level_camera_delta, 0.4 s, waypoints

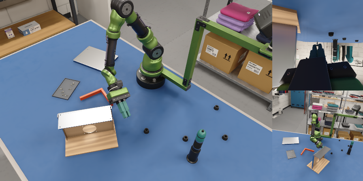R -40 835 640, 40 51 -76, 81 20 55, 6. Camera 913, 0 72 69, 100 -1 0

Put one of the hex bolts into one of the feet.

R553507480487481492494
